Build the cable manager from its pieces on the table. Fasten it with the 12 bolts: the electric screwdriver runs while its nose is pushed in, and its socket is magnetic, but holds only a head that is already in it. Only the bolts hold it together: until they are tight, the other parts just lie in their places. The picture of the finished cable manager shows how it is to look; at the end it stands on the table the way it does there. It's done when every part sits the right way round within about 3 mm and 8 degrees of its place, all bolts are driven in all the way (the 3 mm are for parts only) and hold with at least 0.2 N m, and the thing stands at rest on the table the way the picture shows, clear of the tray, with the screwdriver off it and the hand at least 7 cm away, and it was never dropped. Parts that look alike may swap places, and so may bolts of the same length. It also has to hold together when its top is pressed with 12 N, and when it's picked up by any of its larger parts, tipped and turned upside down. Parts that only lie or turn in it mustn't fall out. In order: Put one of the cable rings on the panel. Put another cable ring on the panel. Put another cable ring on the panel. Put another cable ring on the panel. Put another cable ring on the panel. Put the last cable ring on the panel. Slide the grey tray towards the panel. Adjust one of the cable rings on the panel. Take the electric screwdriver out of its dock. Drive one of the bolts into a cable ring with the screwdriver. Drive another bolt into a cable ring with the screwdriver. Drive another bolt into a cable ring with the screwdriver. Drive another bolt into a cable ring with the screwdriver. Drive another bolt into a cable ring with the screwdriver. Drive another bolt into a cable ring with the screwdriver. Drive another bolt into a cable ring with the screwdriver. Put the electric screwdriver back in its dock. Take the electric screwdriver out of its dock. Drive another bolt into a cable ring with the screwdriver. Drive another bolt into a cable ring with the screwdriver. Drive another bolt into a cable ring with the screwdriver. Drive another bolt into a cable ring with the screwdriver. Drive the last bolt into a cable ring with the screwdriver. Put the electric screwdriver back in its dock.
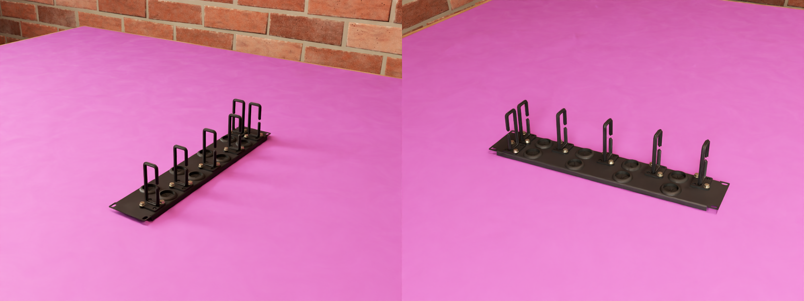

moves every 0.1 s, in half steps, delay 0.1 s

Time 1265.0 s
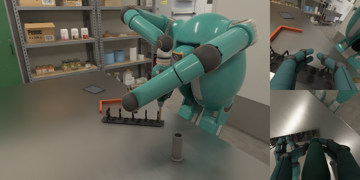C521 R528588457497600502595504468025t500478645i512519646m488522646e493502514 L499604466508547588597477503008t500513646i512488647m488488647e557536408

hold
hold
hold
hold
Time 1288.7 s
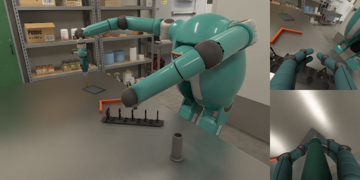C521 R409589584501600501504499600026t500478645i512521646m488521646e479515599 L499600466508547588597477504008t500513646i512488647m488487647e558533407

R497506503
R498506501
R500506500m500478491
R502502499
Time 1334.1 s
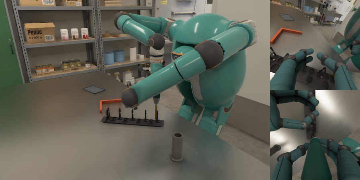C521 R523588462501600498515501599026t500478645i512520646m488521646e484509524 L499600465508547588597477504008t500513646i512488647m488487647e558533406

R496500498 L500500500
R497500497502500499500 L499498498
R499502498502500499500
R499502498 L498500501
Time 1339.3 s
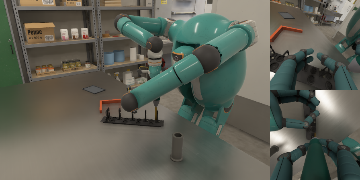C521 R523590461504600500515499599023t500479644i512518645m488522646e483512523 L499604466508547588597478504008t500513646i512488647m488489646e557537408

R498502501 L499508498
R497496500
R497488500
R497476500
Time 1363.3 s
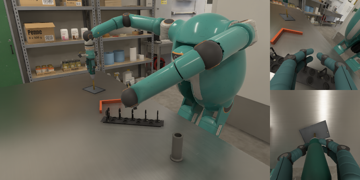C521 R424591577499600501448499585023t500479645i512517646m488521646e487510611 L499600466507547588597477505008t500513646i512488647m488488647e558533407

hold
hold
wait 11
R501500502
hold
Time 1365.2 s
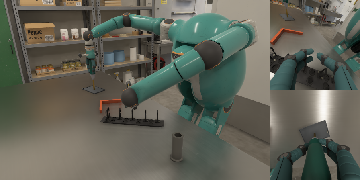C521 R424591577500600501448499585023t500479645i512517646m488521646e487510611 L499600466507547588597477505008t500513646i512488647m488488647e558533407

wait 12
Rt500520492i500486495m500480492
Rt500514495i500491496m500484494
Rt500508498i500495498m500488496
Rt500506499i500497499m500491497
Rt500505499i500499500m500493498
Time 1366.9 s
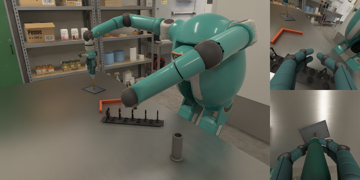C521 R424591577500600501448499585024t500478645i512517645m488521646e487510611 L499600466507547588597477505008t500513646i512488647m488488647e558533407

R501498502498500501500t500504499i500501500m500495499
R500498503497500503500t500503499m500496499
R501500504495500504500i500501500m500497499
R500500503495500504500t500502499
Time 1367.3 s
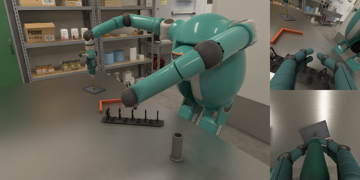C521 R424591577499600500448500585026t500477646i512519646m488522647e488510612 L499600466507547588597477505008t500513646i512488647m488488647e558533407

R500500503497500503500m500497499
hold
Ri500501500
Rt500502499m500498499
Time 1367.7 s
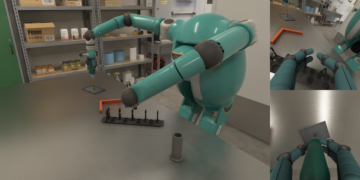C521 R424591578497600497448501585027t500477645i512520646m488522646e489509613 L499600466507547588597477505008t500513646i512488647m488488647e558533407

Rm500498500
Rt500501500
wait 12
Rt500504499i500499500m500497499
Rt500512496i500493498m500491497
Rt500521491i500486495m500484494
Rt500528487i500480492m500477491
R500502500t500523490i500483494m500480493
Rt500509497i500493498m500492498
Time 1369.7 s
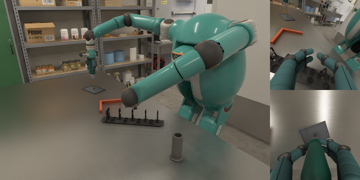C521 R424591578497600498448500585024t500479645i512518645m488522646e489509613 L499600466507547588597477505008t500513646i512488647m488488647e558533407

Rt500498500i500501500m500501500
Rt500497500i500503500m500502500
Rt500497500i500504500m500504500
Rt500497500i500504500
hold
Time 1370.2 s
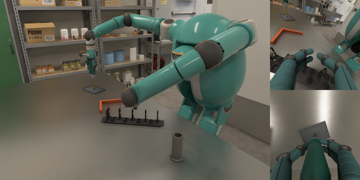C521 R424591578497600498448501585030t500476645i512521646m488524646e489509613 L499600466507547588597477505008t500513646i512488647m488488647e558533407

Ri500503500
hold
R503500500500500497500t500499501i500502501
R503500500502500496500
R503500500502500496500
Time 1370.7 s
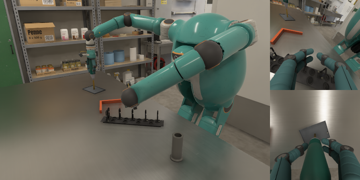C521 R425591578498600498448501585035t500473645i512525646m488526646e489509613 L499600466507547588597477504008t500513646i512488647m488488647e558533407

R500500500i500501500
hold
hold
Rt500503500i500498500m500498500
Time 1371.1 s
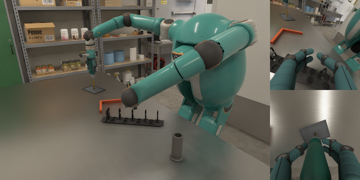C521 R425591578500600498448501585037t500473646i512526646m488526646e488510612 L499600466507547588597477505008t500513646i512488647m488488647e558533407

Rt500506500i500495500m500495500
hold
Rt500501500i500495500m500495500
Rt500509497i500494498m500495498
Rt500520492i500487496m500487496
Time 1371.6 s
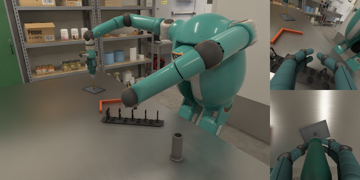C521 R425591578500600498448501585031t500476646i512523647m488523647e488510612 L499600466507547588597477505008t500513646i512488647m488488647e558533407

Rt500530486i500480492m500480492
Ri500479492
Rt500528487i500478492m500478492
hold
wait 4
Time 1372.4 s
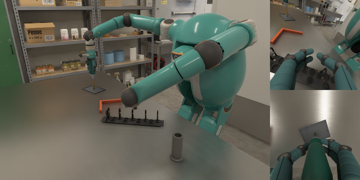C521 R425591578500600498448501585027t500478645i512522646m488522646e488510612 L499600466507547588597477505008t500513646i512488647m488488647e558533407

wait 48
Rt500527488
hold
hold
hold
hold
hold
hold
hold
hold
hold
hold
hold
hold
hold
hold
hold
hold
hold
hold
R500498500i500478491
R500494500
R500488500
R498480501
R495470504500502500500
R491456505500508500500
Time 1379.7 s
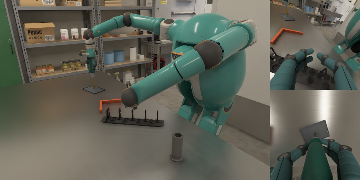C521 R425589578500600498448501585027t500478645i512522646m488522646e488509613 L499600466507547588597477505008t500513646i512488647m488488647e558533407

R486448509500516500500
R480448514501528502500
R477456522503540500500
R470468527502552499500
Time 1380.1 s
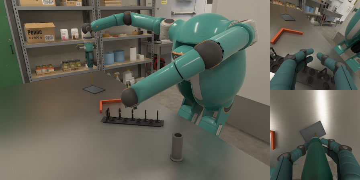C521 R421578580499600499462501593027t500478645i512522646m488522646e489507612 L499600466507547588597477505008t500513646i512488647m488488647e558533407

R471488531500556500500
R480510532500554500500
R491526530503546500500
R498534523503534500500e499504498
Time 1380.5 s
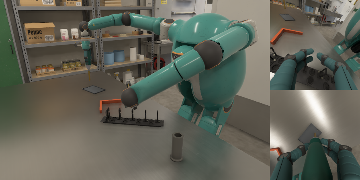C521 R416579588500600500505500600027t500478645i512522646m488522646e487509610 L499600466507547588597477505008t500513646i512488647m488488647e558533407

R506534513500522500500
R509528505500512500500
R513522503m500478491
R510512500
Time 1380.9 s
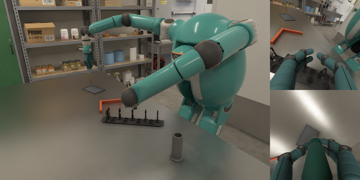C521 R417585590500600500516500599027t500478645i512522646m488522646e487509611 L499600466507547588597477504008t500513646i512488647m488488647e558533407

R504506499
hold
hold
hold
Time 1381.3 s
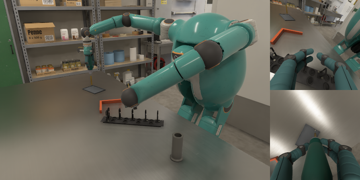C521 R418587590500600501516499599027t500478645i512522646m488522646e487510611 L499600466507547588597477505008t500513646i512488647m488488647e558533407

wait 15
R500498500
R494502502
R488506502
R484510503
R486512501
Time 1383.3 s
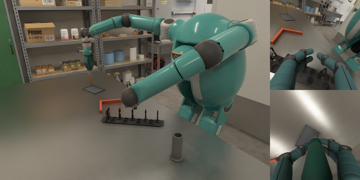C521 R416588590500600500516500599027t500478645i512522646m488522646e487511610 L499600466507547588597477505008t500513646i512488647m488488647e558533407

R491510502
R496506501
R500506500
hold
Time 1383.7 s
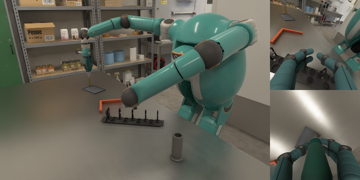C521 R415590590500600500516500599027t500478645i512522646m488522646e485512608 L499600466507547588597477505008t500513646i512488647m488488647e558533407

R503504500
R504502499498494501500
R506500495498480501500
R506500495500462500500
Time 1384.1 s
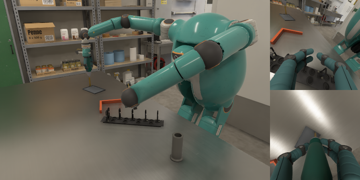C521 R415590590499600500512500599027t500478645i512522646m488522646e485512609 L499600466507547588597477504008t500513646i512488647m488488647e558533407

R505502496500440500500
R503500497500426500500
R502500499500418500500
R501500502500418500500
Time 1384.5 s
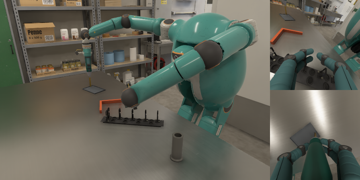C521 R416590589499600500466500594027t500478645i512522646m488522646e486512610 L499600466507547588597477504008t500513646i512488647m488488647e558533407

R501500502500420500500
R502500496500430500500
R507500486500448500500
R513500479500468500500
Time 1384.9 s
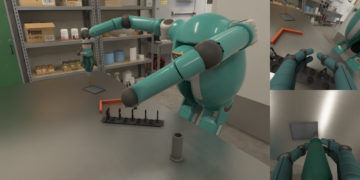C521 R417590588499600500420499560027t500478645i512522646m488522646e487513611 L499600466507547588597477505008t500513646i512488647m488488647e558533407

R519500469499486498500
R519500463499496498500
R519500463
R519500463
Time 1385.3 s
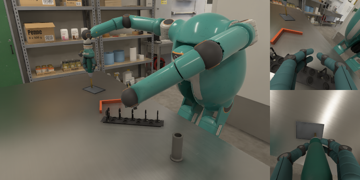C521 R420590582499600500416500555027t500478645i512522646m488522646e487512611 L499600466507547588597477505008t500513646i512488647m488488647e558533407

R519500463
R521500462
R521500462
R519500463
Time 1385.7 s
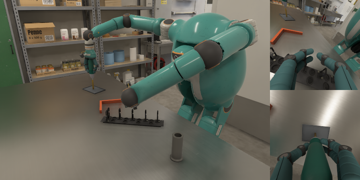C521 R425590573499600500416499555026t500478645i512522646m488522646e487511611 L499600466507547588597477505008t500513646i512488647m488488647e558533407

R520500465
R520500465
R519500466
R516500469
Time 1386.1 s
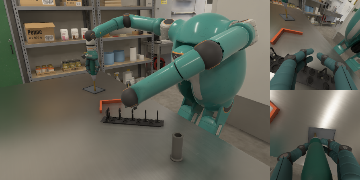C521 R429590567499600499416500555026t500478645i512522646m488522646e487511611 L499600466507547588597477504008t500513646i512488647m488488647e558533407

R512502477
R507502486
hold
hold
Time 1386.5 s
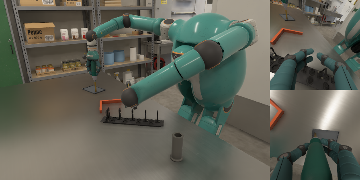C521 R431590563499600500416499555026t500478645i512522646m488522646e486511610 L499600466507547588597477504008t500513646i512488647m488488647e558533407

hold
hold
Re504564517
hold
hold
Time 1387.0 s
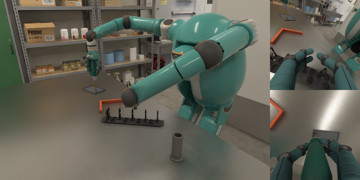C521 R431590562499600499416500554026t500478645i512522646m488522646e486513610 L499600466507547588597477505008t500513646i512488647m488488647e558533407

hold
hold
hold
hold
hold
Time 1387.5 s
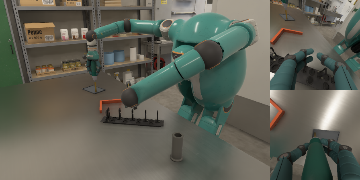C521 R431590563500600499416500555026t500478645i512522646m488521646e487519612 L499600466507547588597477505008t500513646i512488647m488488647e558533408

hold
R500500500
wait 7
Ri500478491
hold
hold
hold
hold
hold
hold
R500502500500504500500
R500502500500510500500t500527489
R501502502500524500500
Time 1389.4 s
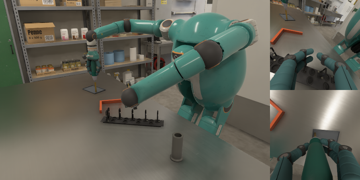C521 R431590563499600499418500557026t500478645i512522646m488522646e487519612 L499600466507547588597477505008t500513646i512488647m488488647e558533408

R503504500502540499500
R503504497502546499500
R503504495500546500500
R505502493500534500500
